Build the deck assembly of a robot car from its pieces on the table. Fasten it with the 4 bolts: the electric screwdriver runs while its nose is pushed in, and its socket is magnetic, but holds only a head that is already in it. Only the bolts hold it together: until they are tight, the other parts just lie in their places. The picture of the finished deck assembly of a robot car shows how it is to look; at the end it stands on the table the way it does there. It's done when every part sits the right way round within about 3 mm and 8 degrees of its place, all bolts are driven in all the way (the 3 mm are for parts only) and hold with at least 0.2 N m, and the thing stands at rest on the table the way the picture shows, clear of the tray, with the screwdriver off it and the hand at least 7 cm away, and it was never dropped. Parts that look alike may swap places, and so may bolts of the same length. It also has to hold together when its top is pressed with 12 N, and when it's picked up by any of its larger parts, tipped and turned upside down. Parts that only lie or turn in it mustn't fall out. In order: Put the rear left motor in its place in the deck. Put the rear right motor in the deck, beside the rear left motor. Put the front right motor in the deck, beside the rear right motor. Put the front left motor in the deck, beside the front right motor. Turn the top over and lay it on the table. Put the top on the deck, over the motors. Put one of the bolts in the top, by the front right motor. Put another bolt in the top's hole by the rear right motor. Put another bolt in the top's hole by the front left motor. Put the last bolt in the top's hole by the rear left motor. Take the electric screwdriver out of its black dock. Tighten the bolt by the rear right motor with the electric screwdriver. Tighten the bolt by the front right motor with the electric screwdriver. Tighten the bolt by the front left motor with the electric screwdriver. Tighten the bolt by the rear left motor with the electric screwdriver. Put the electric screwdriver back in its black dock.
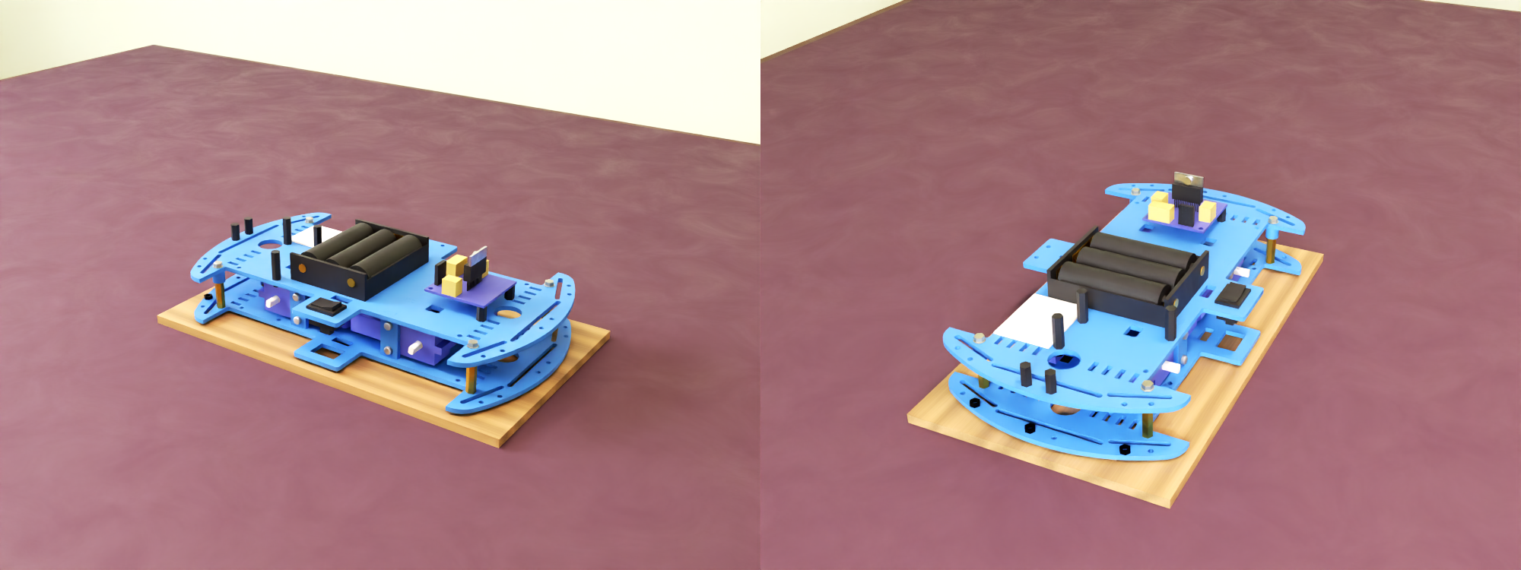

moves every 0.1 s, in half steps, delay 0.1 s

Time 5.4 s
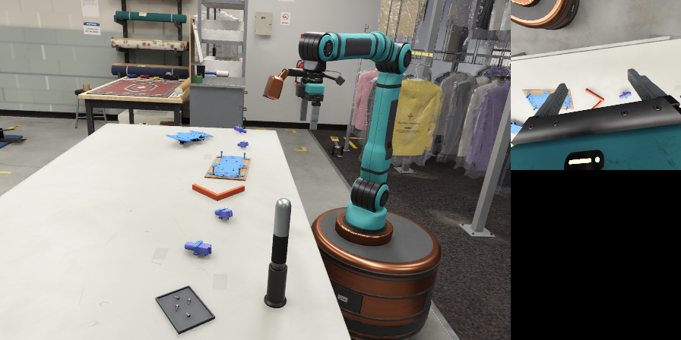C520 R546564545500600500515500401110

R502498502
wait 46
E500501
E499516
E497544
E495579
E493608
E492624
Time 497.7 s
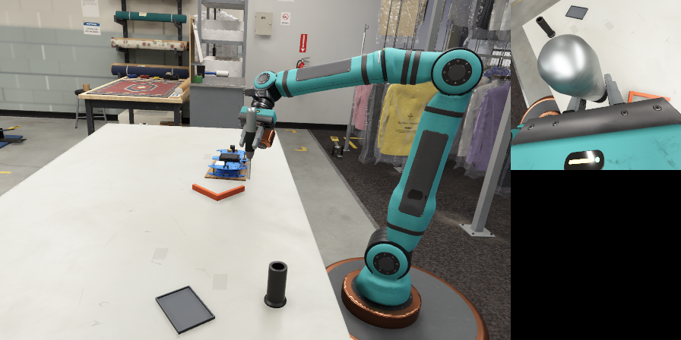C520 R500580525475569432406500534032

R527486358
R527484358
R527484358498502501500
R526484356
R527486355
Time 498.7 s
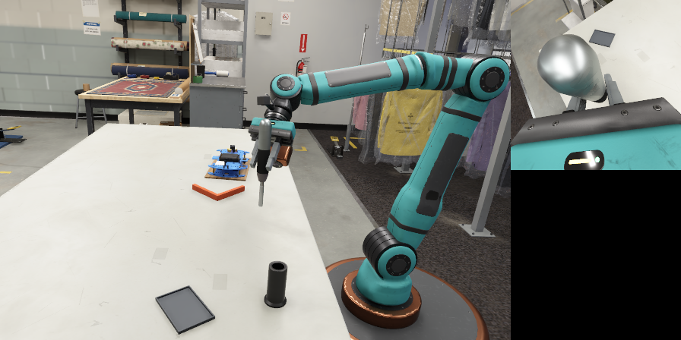C520 R509576468474569432407500536032

R524490358
R524492358
R524494358
R522498358498500501500
R522500358
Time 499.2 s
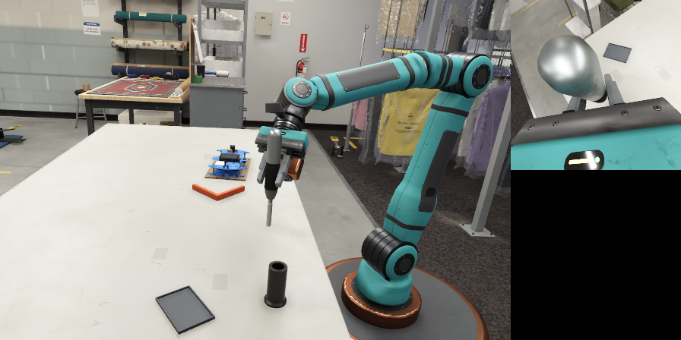C520 R514575439474569432407500536032

R520510365
R519524379498502501500
R515548412
R511570451
R507584480
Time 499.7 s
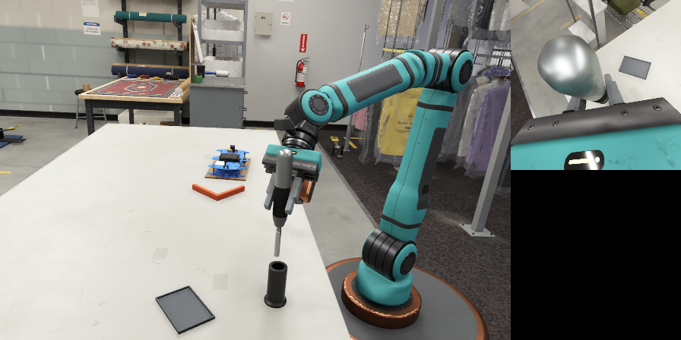C520 R517579413473568432407500537032

R502586495
R502576499
R503562501
R503546503
R503536503
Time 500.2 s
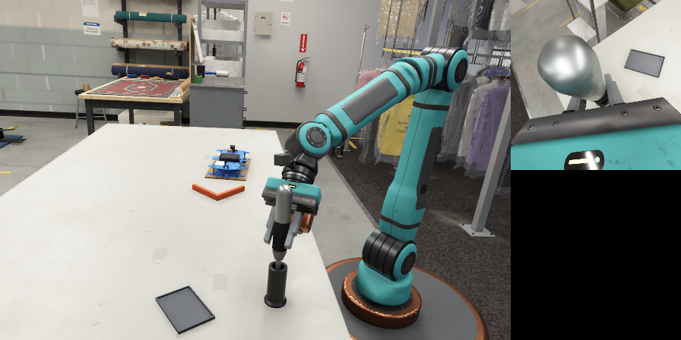C520 R518595410473568432407500537032

R503526503
R501518502
R503510501
hold
hold
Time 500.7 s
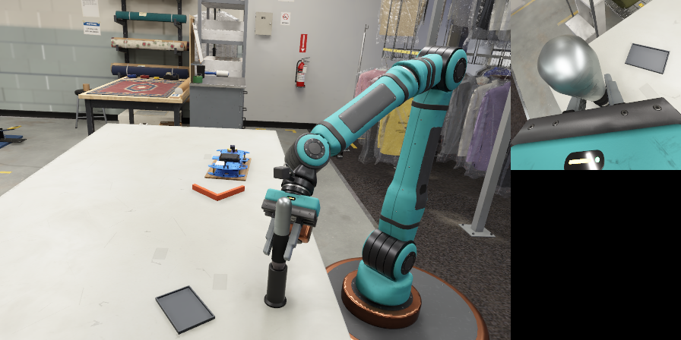C520 R518601411473568432407500537032

R502500499
hold
hold
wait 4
R501500497500500500524
hold
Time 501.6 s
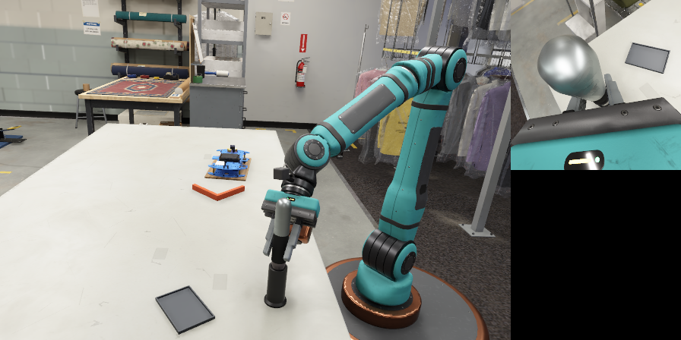C520 R518601411473568432407500537035

R502500499
hold
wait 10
R504496505
R508492514
R511486528
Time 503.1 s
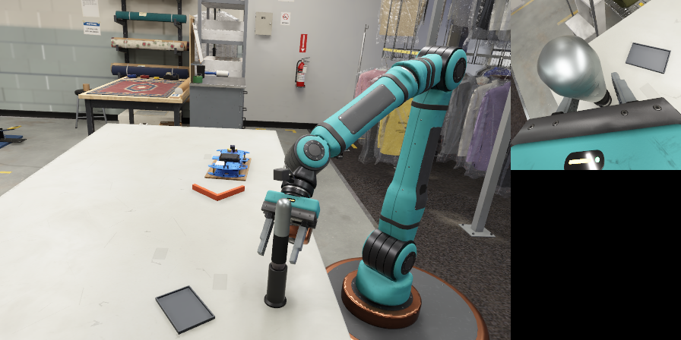C520 R518602411473568432407500537056

R519478546
R524472559
R528466569
R528468564
R522474556
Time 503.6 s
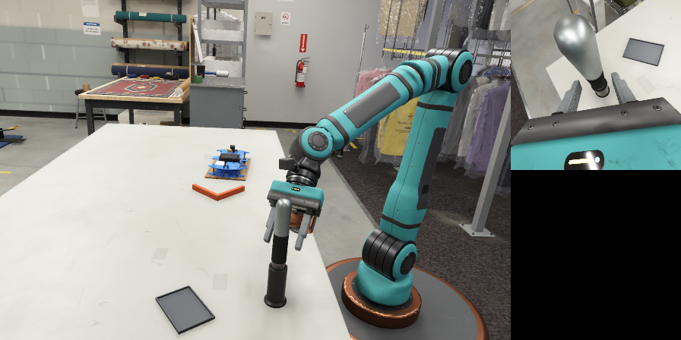C520 R521598419473568432407500537056

R516482541
R511488528
R509492518
R506494510
hold
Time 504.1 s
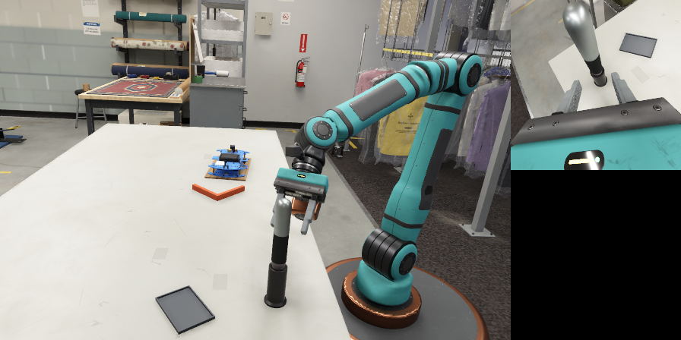C520 R525594428473568432407500537056

hold
hold
hold
hold
hold
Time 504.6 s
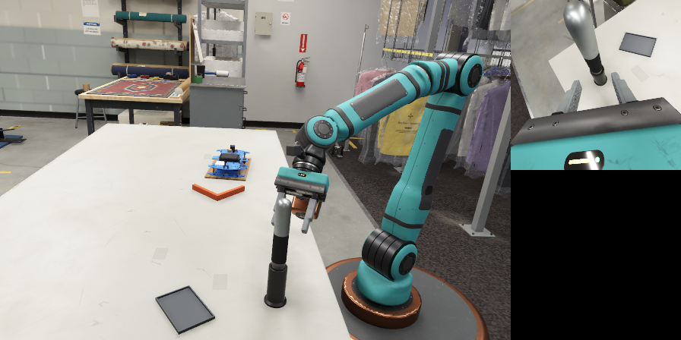C520 R525594428473568432407500537056

hold
hold
hold
hold
hold
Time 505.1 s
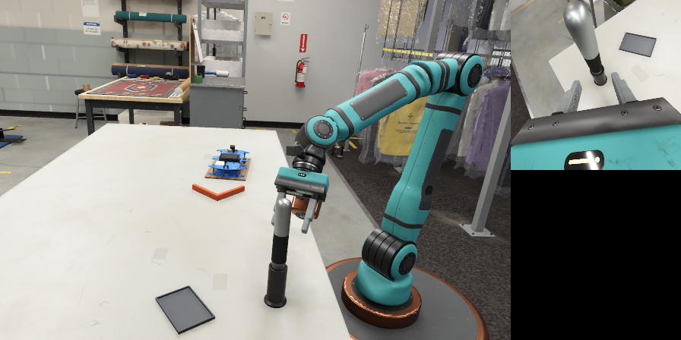C520 R525594428473568432407500537056

done
